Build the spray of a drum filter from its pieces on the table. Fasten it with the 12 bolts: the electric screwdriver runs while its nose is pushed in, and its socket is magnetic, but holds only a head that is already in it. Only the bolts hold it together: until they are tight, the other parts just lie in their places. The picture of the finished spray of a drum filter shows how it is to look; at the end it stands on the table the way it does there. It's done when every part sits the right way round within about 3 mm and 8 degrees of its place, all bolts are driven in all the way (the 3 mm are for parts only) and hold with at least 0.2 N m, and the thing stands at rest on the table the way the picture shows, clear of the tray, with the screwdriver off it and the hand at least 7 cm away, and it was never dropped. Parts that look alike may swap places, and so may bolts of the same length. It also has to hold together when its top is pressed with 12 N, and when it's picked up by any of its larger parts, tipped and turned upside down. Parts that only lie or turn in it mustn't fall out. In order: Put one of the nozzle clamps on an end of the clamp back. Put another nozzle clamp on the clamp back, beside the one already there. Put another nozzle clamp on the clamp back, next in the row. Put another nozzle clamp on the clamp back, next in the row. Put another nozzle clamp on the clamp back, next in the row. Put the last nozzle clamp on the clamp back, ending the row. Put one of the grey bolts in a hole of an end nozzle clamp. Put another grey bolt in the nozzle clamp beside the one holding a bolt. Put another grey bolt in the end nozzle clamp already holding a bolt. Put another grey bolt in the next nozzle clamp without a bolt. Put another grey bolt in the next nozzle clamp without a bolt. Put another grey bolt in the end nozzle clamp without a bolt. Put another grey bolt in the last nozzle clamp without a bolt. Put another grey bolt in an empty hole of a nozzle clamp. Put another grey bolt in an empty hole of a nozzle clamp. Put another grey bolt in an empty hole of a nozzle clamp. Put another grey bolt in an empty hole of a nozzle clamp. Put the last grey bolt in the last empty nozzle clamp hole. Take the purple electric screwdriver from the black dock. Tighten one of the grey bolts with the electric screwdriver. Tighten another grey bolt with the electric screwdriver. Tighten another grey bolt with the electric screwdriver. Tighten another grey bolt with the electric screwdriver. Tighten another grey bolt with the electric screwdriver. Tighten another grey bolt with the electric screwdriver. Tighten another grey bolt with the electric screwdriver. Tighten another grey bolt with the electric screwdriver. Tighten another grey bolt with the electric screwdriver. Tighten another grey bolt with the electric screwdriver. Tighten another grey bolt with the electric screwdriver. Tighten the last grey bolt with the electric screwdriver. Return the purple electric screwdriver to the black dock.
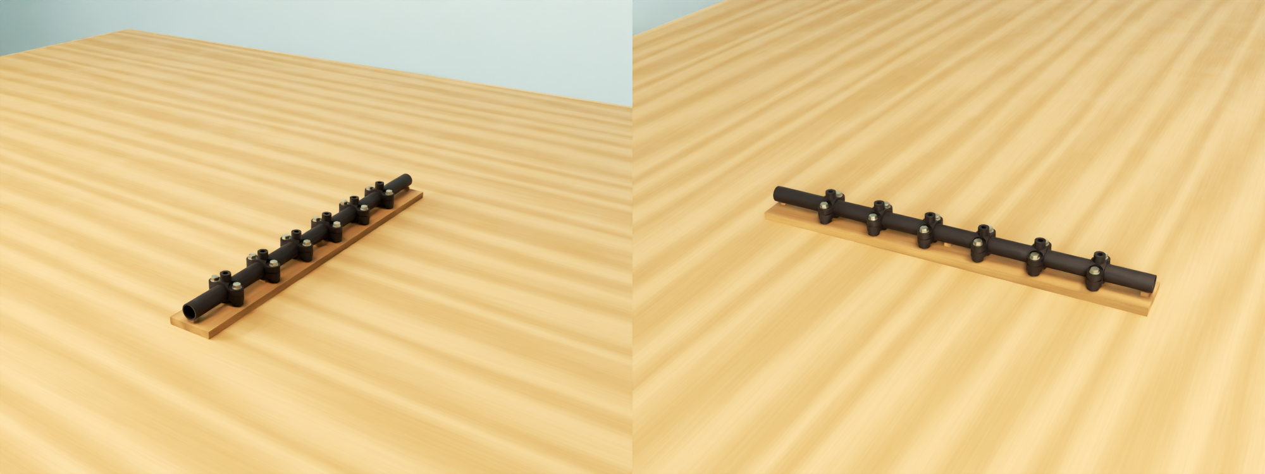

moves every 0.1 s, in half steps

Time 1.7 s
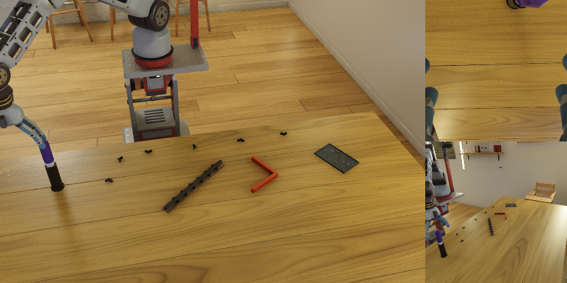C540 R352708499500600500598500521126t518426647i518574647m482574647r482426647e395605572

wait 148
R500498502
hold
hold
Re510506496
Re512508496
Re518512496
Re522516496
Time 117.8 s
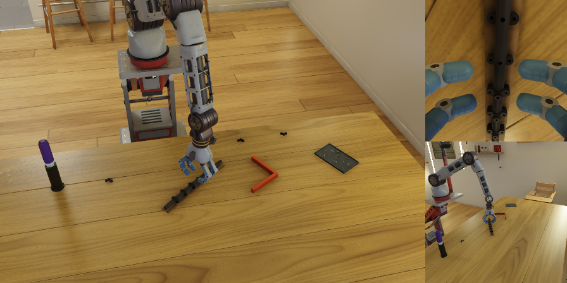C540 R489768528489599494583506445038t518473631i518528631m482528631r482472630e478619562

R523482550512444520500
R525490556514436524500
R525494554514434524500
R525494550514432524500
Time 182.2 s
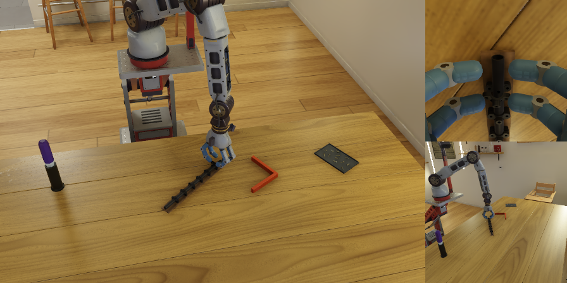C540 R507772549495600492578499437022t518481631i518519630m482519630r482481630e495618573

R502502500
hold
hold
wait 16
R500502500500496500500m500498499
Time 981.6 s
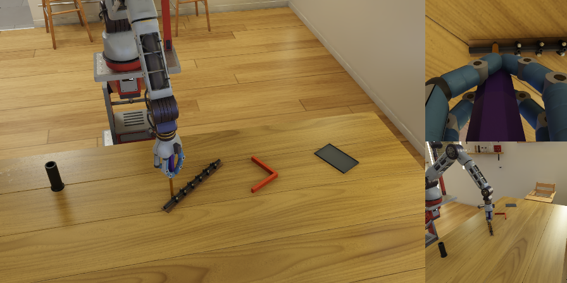C540 R467740505502600501562498579000t521499643i518510646m482507644r482492645e443605561

hold
hold
hold
hold
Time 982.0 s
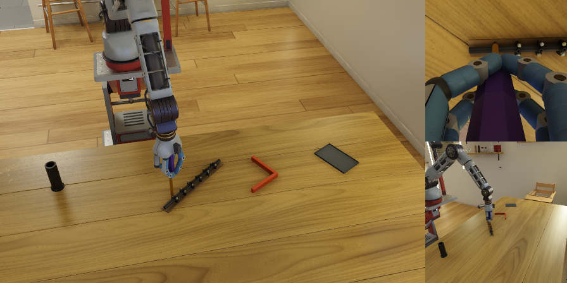C540 R467740505502600501562498579000t521499643i518510646m482507644r482492645e443605561

R500502500
R500508500
R500512500
R500514500
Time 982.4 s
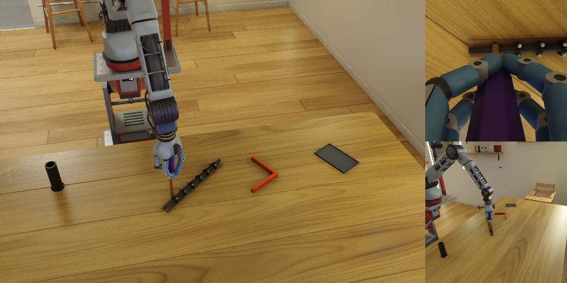C540 R467742505502600501562498579000t521499643i518510646m482507644r482492645e444606560

hold
hold
R500510502
hold
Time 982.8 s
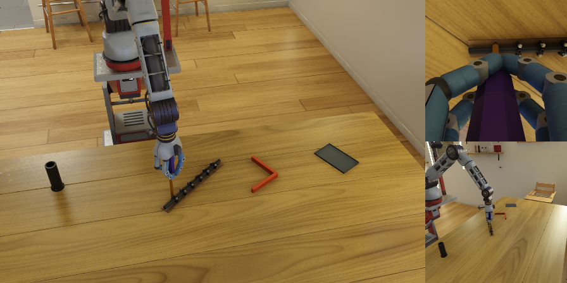C540 R467742505501600501562498579000t521499643i518510646m482507644r482492645e444606560

R500510502
R500510502
R500512502
hold
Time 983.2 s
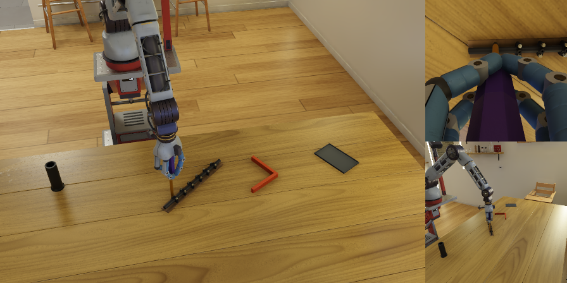C540 R467742505501600501562498579000t521499643i518510646m482507644r482492645e444606560

R500512502
hold
hold
R500512502
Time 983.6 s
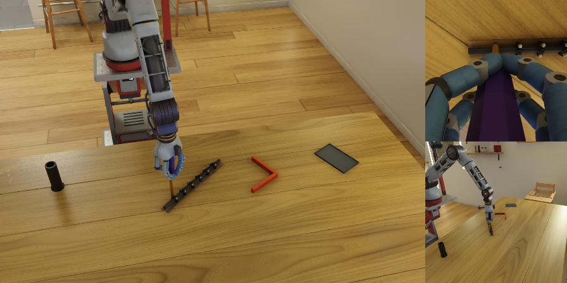C540 R467742505501600501562498579000t521499643i518510646m482507644r482492645e444606560

hold
R498512502
hold
R500514502
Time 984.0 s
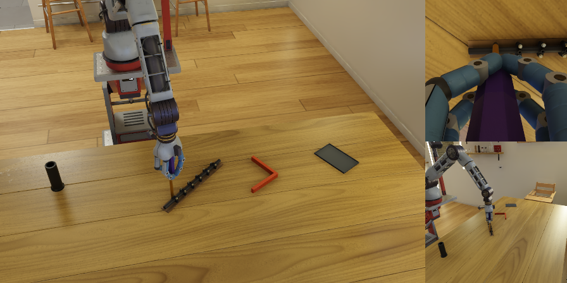C540 R467742505501600501562498579000t521499643i518510646m482507644r482492645e444607560

R500512502
hold
hold
R500512502
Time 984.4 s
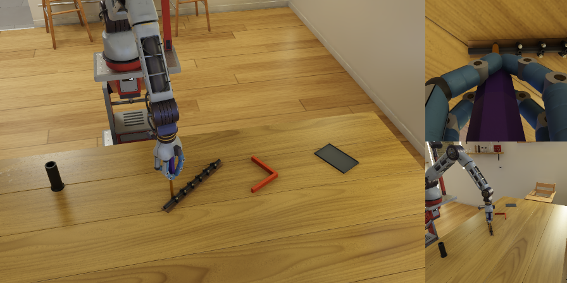C540 R467743505501600501562498579000t521499643i518510646m482507644r482492645e444607560

R500514502
hold
hold
hold
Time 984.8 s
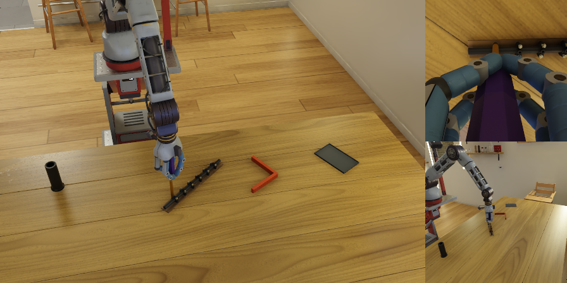C540 R467743505501600501562498579000t521499643i518510646m482507644r482492645e444607560

hold
hold
hold
hold
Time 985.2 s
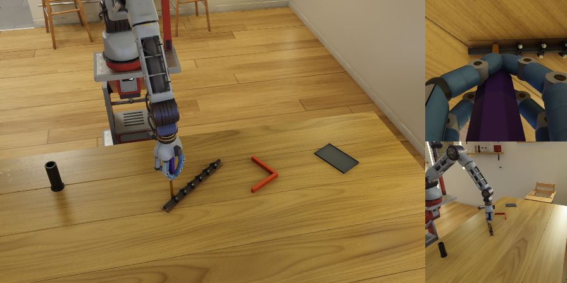C540 R467743505501600501562498579000t521499643i518510646m482507644r482492645e444607559

hold
R498514502
hold
hold
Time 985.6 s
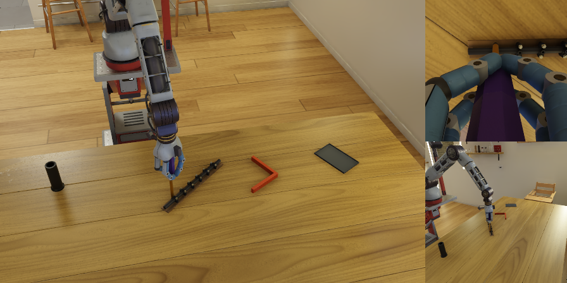C540 R467743505502600501561498579000t521499643i518510646m482507644r482493645e444607559

hold
R500512502t497518488i500463476
hold
hold
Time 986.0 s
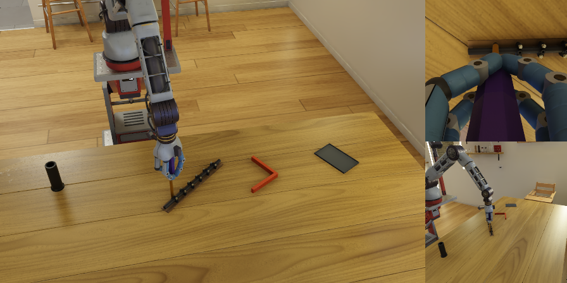C540 R467743505502600501562498579000t521499643i518510646m482507644r482493645e444607559

hold
hold
hold
hold
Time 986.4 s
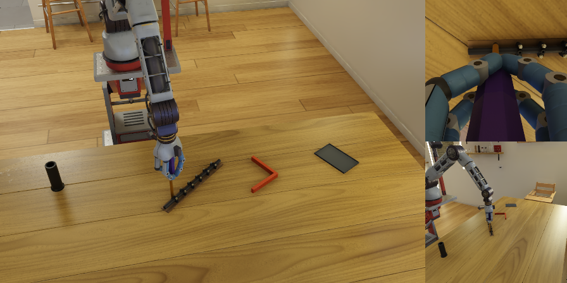C540 R467743505501600501562498579000t521499643i518510646m482507644r482493645e444607559

hold
hold
hold
hold
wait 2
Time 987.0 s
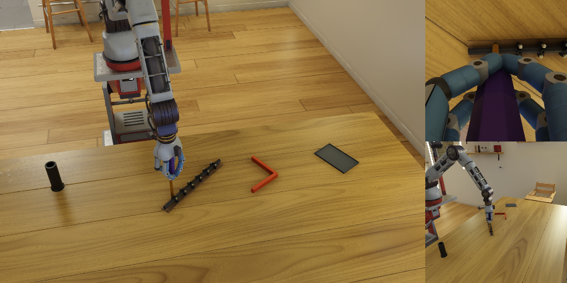C540 R467743505501600501562498579000t521499643i518510646m482507644r482493645e444607559

hold
hold
hold
hold
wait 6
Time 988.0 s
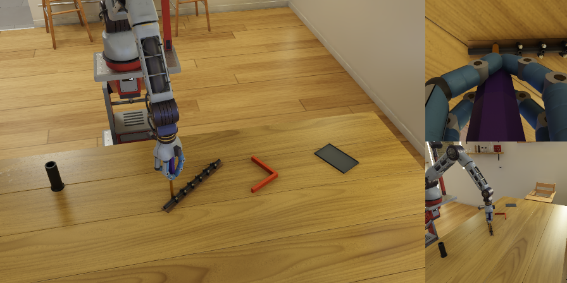C540 R467743505501600501562498579000t521499643i518510646m482507644r482493645e444607559

hold
hold
hold
hold
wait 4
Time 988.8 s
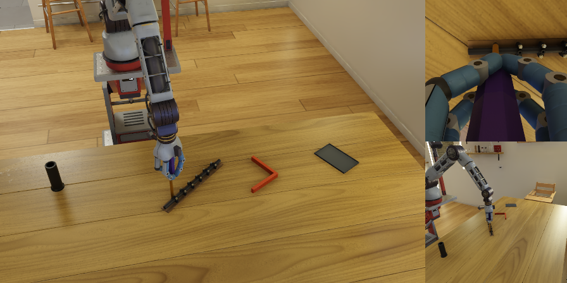C540 R467743505501600501562498579000t521499643i518510646m482507644r482493645e444607559

hold
hold
hold
hold
hold
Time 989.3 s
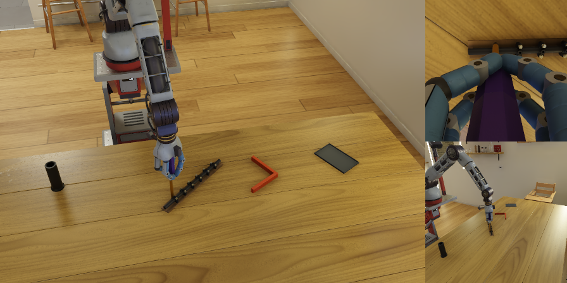C540 R467743505501600501562498579000t521499643i518510646m482507644r482493645e444607559

hold
hold
hold
hold
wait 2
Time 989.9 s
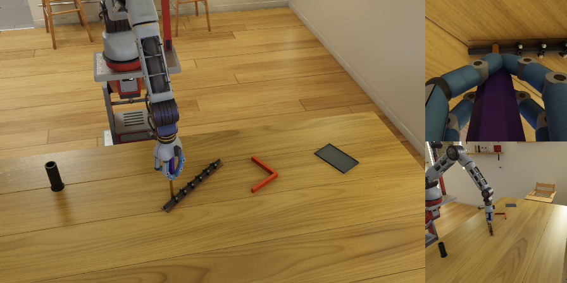C540 R467743505501600501562498579000t521499643i518510646m482507644r482493645e444607559

hold
hold
hold
hold
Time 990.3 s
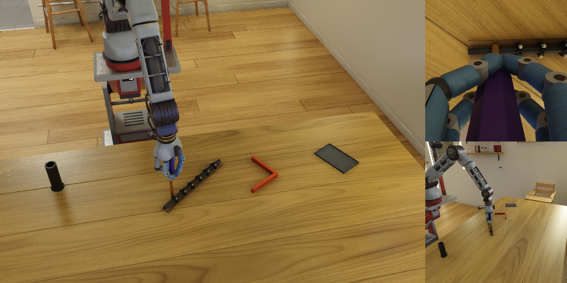C540 R467743505501600501562498579000t521499643i518510646m482507644r482493645e444607559

hold
hold
hold
R502508506498500504500
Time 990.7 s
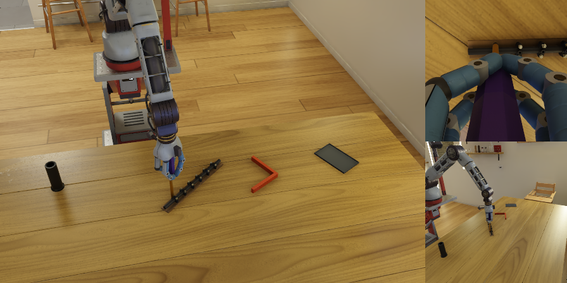C540 R467743505501600501562498579000t521499643i518510646m482507644r482493645e444607559

R508502512492500508500
R514500522484500514500
R517504528478500518500
R523510532476500521500
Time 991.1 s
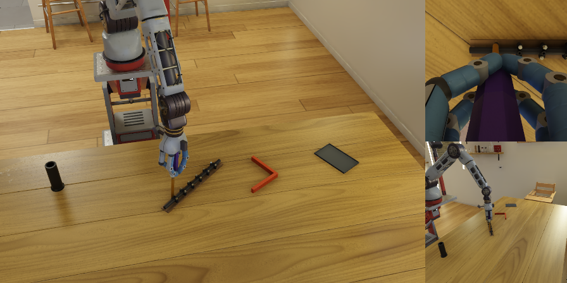C540 R470743509492599489561513578000t521499643i518510646m482507644r482493645e449604564

R525512535474500523500
R523514532476500521500
R517512526480500516500
R510508516488502510500
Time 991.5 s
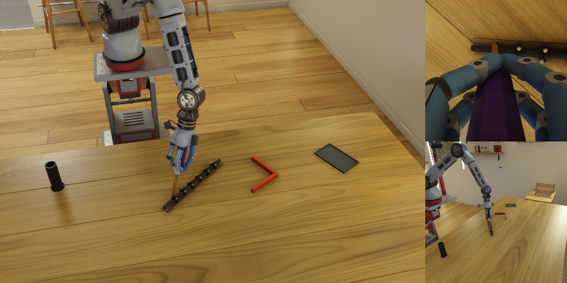C540 R474744514480594473559533574000t521499643i518510646m482507644r482493645e458603570

R504502508
R500498500502500502500
R496492498504500498500
R492484494508500494500
